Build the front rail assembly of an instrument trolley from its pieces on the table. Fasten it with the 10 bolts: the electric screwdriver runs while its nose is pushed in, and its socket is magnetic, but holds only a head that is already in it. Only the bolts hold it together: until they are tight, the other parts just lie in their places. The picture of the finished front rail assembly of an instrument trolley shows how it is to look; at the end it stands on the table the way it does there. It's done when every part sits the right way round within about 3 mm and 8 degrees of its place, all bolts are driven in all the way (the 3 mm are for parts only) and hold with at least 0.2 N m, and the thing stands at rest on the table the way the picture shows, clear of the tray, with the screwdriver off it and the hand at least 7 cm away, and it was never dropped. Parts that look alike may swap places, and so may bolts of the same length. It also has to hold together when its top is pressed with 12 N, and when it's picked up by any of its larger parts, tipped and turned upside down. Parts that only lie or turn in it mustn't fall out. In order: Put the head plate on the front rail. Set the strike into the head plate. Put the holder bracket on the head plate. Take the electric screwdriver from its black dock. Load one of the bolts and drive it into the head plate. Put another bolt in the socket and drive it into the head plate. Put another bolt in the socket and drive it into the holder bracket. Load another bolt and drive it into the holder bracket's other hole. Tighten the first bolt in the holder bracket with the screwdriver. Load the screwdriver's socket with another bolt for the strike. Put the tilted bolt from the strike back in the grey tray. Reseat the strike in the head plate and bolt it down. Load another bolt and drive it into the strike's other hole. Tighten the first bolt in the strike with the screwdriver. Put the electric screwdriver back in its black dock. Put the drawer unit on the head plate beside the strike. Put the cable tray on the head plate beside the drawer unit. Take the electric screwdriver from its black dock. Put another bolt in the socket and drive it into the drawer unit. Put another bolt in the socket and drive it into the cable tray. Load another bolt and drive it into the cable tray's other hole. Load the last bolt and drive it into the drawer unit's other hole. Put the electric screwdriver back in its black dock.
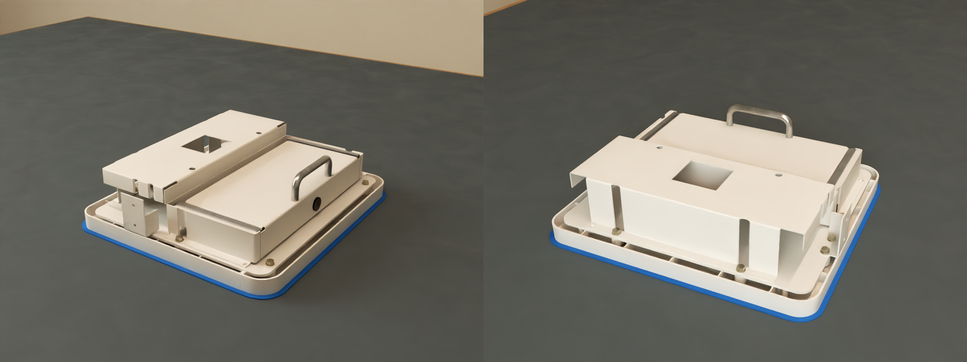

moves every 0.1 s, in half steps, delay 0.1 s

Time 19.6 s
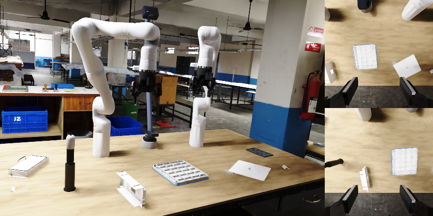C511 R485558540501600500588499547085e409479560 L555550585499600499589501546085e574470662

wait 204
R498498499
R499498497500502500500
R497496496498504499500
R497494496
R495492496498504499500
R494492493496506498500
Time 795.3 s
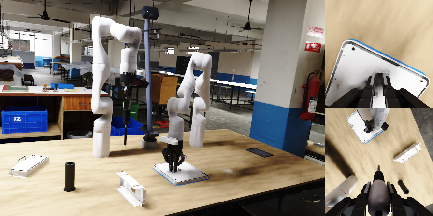C511 R464563544501600499496499400034e419469608 L524638553502600500416502555015e552504602

hold
hold
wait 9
L500500500500500500495
hold
L500500500500500500493
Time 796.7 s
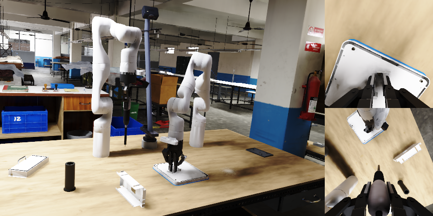C511 R464563544501600499496499400034e419469608 L524638553502600500416502555013e552504602

hold
L500500500500500500497
hold
hold
hold
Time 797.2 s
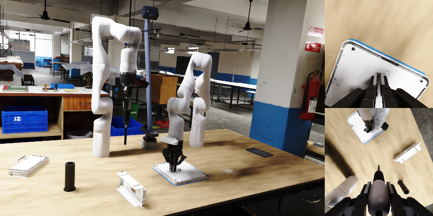C511 R464563544501600499496499400034e419469608 L524638553502600500416502555005e552504602

hold
hold
hold
hold
hold
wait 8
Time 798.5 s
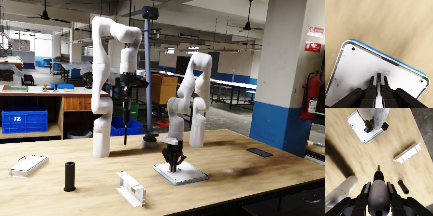C511 R464563544501600499496499400034e419469608 L524638553502600500416502555005e552504602

hold
hold
hold
hold
hold
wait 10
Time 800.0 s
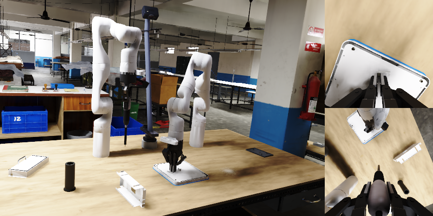C511 R464563544501600499496499400034e419469608 L524638553502600500416502555005e552504602

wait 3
L500498500
L500496500
L500494500
L500492500
L500488500
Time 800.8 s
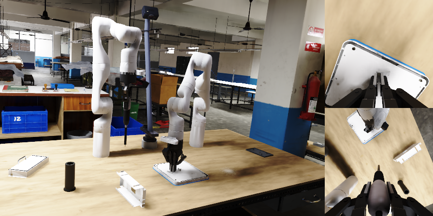C511 R464563544501600499496499400034e419469608 L524637553502600500416502555005e553504603

L500484500
L500484500
L500486500
L500490500
L500494500
